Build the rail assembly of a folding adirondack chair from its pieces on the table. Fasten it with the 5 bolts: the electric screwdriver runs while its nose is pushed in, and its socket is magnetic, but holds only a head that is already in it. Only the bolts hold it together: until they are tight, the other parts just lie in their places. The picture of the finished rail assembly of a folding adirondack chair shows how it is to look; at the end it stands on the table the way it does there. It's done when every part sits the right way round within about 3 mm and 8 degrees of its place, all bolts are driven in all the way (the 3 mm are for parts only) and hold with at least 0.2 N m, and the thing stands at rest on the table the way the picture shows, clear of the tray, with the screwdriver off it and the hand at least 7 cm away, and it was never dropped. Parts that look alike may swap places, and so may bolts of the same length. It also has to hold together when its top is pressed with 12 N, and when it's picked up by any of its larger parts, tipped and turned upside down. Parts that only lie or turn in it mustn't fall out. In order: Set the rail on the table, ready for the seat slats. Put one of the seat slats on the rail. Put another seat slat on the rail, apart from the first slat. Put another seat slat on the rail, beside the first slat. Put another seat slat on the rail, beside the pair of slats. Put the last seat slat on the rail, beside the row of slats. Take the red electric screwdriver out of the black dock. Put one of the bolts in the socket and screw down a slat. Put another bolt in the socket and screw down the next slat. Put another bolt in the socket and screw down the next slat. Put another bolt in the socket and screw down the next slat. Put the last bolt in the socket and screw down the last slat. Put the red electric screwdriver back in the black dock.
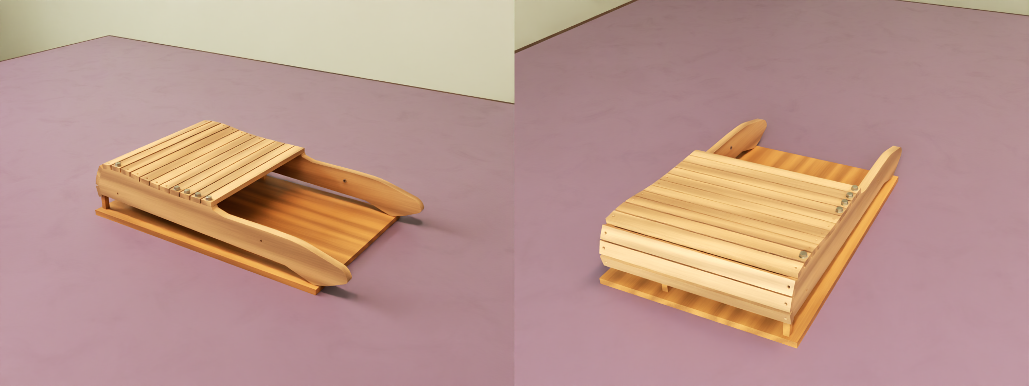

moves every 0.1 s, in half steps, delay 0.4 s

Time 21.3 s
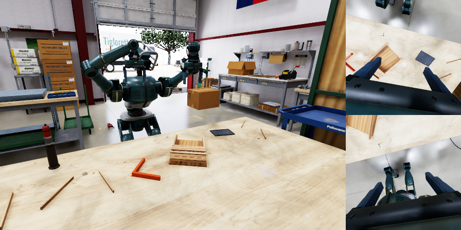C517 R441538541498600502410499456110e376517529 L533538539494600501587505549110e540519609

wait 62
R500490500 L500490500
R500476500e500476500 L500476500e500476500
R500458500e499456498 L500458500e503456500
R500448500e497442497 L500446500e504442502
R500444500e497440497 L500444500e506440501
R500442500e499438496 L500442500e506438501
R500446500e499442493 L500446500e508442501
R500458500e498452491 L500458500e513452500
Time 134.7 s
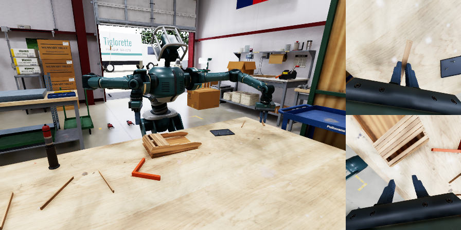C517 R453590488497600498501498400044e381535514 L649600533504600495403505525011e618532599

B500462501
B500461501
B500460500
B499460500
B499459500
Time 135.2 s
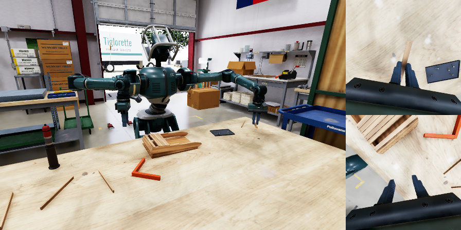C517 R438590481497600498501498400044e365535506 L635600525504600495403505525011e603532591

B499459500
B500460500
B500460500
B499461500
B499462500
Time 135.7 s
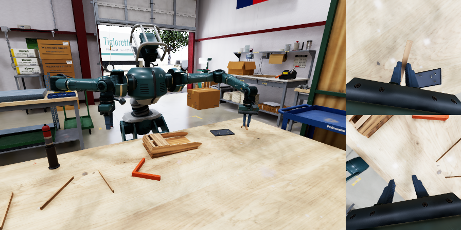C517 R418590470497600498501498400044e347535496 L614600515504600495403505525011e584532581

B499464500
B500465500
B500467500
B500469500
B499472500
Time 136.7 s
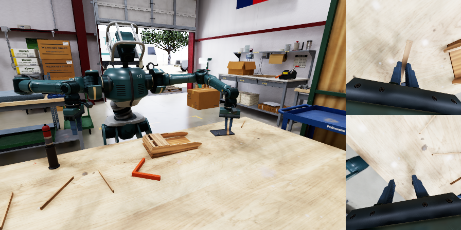C517 R385590453497600498501498400044e313535479 L582600498504600495403505525011e551532564

B500489500
B500493500
hold
hold
hold
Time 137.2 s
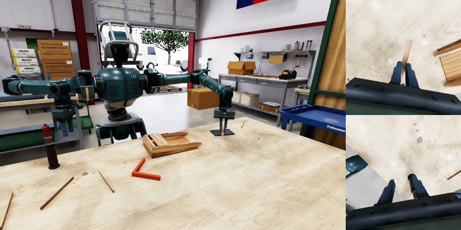C517 R377590448497600498502498400044e305535474 L574600494504600495403505525011e542532559

hold
hold
hold
hold
hold
hold
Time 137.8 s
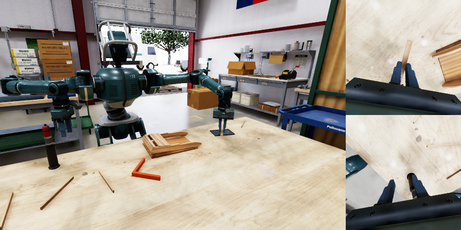C517 R376590448497600498502498400044e303535473 L573600493504600495403505525011e541532558

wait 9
L494498499500498500500
L487496500499496502500
L470492500498494504500
L454490500498488508500
L433488498497484510500
L418488496495480513500
L404492496496476516500
L397494497498474517500
L394496495498474517500
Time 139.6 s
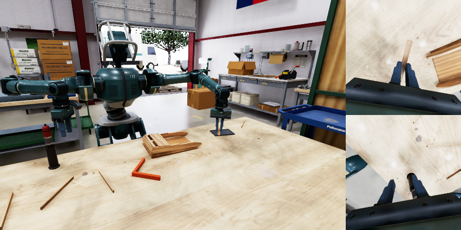C517 R376590448497600498502498400044e303535473 L567599493501600494402502520011e541531561

L394498495498474517500e501492512
L394500495498472517500
L394500495499472518500
L394502495498474520500
L394504495500476521500
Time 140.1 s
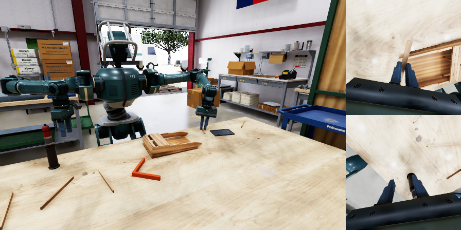C517 R376590448497600498502498400044e303535473 L542597492490599490400490499011e542531567

L398508495501476519500
L405516494502478517500e497500480
L421526496501482514500
L437530498501486512500
L459532500501490507500
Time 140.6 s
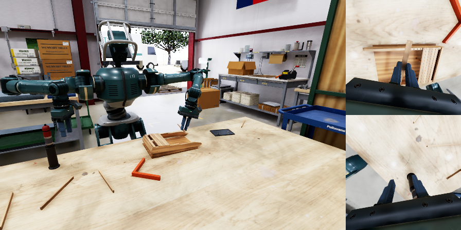C517 R376590448497600498502498400044e303535473 L517597491479597485405476478011e542530568

L475530500500494504500
L488526501
L497518501499498502500
hold
L502502501
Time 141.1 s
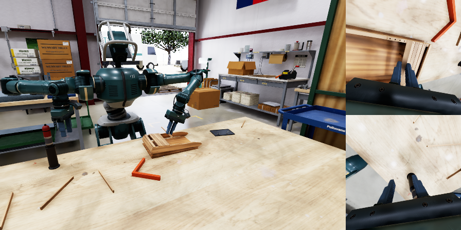C517 R376590448497600498502498400044e303535473 L495604490469594482415465462011e541532563

hold
hold
L500500500
hold
hold
hold
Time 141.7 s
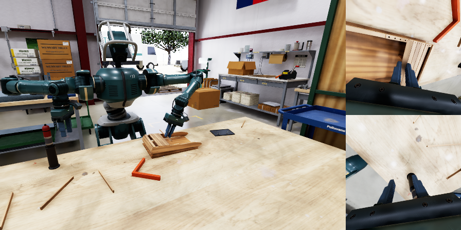C517 R376590448497600498502498400044e303535473 L493608490468593481416463460011e541533562

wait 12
L500506500
L500516500
L500524500e501516494
Re500500500 L498518499
L500508500500500500500
hold
hold
hold
hold
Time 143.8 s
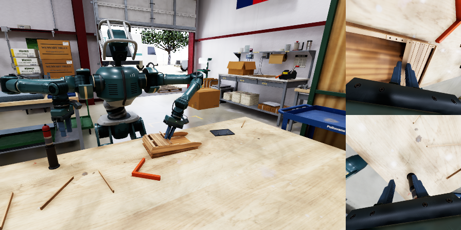C517 R376589448497600498502498400044e303534473 L493611490468593482416463460011e542536561

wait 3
L500502500
hold
L500504500
L498506499
L498506499
L500504500e498494495
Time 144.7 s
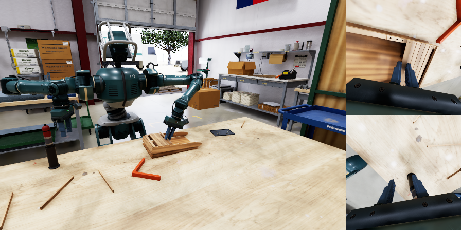C517 R376590448497600498502498400044e303535473 L493612490468593482416464460011e542537562

L502504501
hold
L500500500
hold
hold
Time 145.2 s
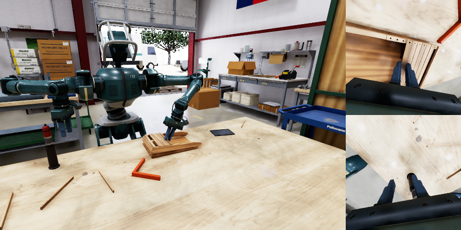C517 R376590448497600498502498400044e303535473 L493613490468593482416464460011e542537561

hold
hold
hold
hold
hold
L500500500500500500507
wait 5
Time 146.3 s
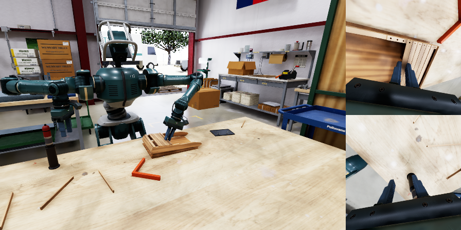C517 R376590448497600498502498400044e303535473 L493613490468593482416464460013e541537561

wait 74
R500496500 L500496500
R500490500 L500490500
R500478500 L503480504501500498500
R500466500 L506470510
R499454497 L515460519503500495500
R499444490500504500500 L525456534505500491500
R496438482500510500490 L535454549506500485500
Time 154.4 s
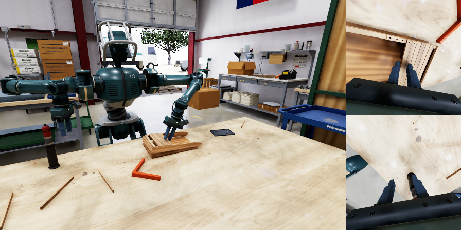C517 R376588448497600498502498400044e303535473 L493611490468593482416464460018e542536561

R493440467500516500500 L543458564508500481500
R489448449500524500500 L549462577510500481500
R487460432500532500500 L555466582511500479500
R486470417500540500500 L557466583511500476500
R483478406500546500500e525470479 L555464582511500476500
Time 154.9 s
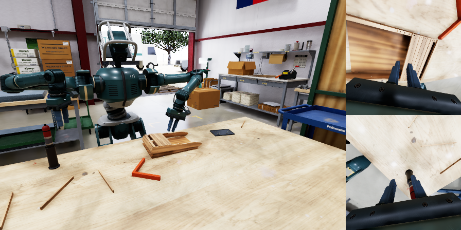C517 R376576446497600498498498400039e304533472 L498602497475595484414470459018e542532570

R481486401500548500500 L553466574511500479500
R479496400499548502500 L544472562510502482500
R480506407499546502500 L532480547508502486500
R484510416499540502500e536464481 L521486532505500491500
R485512423500536500500e542440489 L514492521505500496500
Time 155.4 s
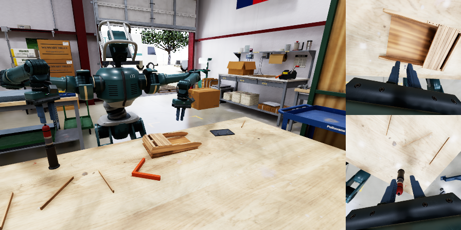C517 R371566424497600500464499407034e309527468 L512591520496600493410493457018e541533590

R484518421498538499500e552434487 L508496511504500497500
R481530414497542501500e562448479
R480546419497538501500e564472471
R485558431499532502500
R489568449500522500500
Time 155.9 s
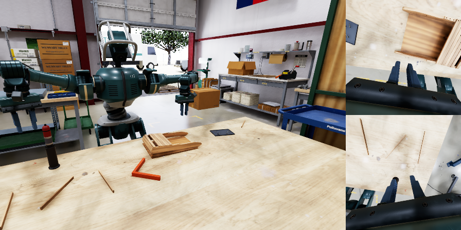C517 R366567401497600502432500427034e318517462 L519587529505600498409503458018e538536600

R492574464500514500500
R493578480498508499500
R498578492498504499500
R501578498e508524489
R502578501
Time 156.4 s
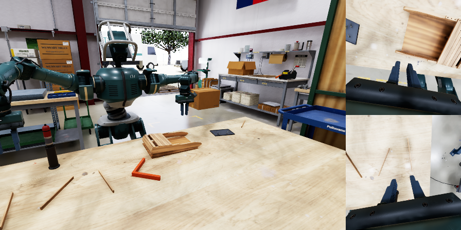C517 R362581384498600503414499448034e333513455 L519586529505600499409504458018e538536600

R502576501
R502576501
R502570501
R502564501499502502500
R501554503
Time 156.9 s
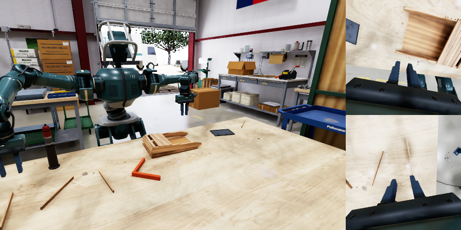C517 R361601382498600503413499451034e336521451 L519586529505600499409504458018e538536600

R499544502
R498530499
R499518497
R500510500
hold
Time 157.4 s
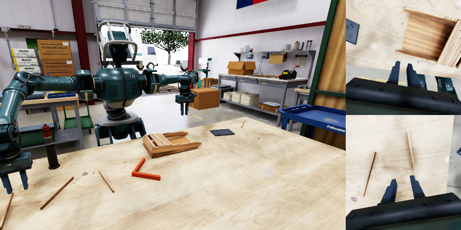C517 R362618382497600502413499451034e339529448 L519586529505600499409504458018e538536600

hold
hold
hold
hold
hold
hold
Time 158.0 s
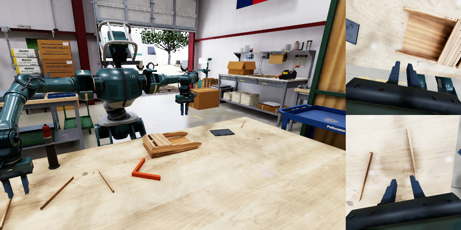C517 R362621382497600502413499451034e340531447 L519586529505600499409504458018e539536600

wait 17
R496502498e493508501
R493504496
R484508491
R482510488e495522502
R480510487
R478516490
R486516492
R494516494e497520501
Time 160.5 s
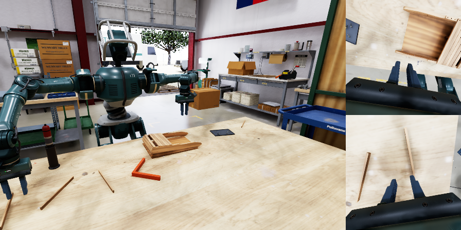C517 R360622381497600502413499452034e339533447 L519586529505600499409504458018e539535600

R497512496
R496510500
hold
R502502501
R500500500498500499475
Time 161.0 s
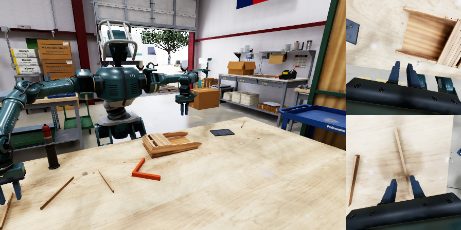C517 R356626379497600502413499451034e339539447 L519586529505600499409504458018e538535600

hold
hold
hold
hold
hold
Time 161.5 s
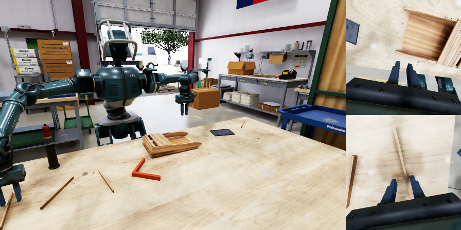C517 R356627379497600502413499451031e338540447 L519586529505600499409504458018e539535600

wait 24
R500500500500500500513
hold
hold
hold
hold
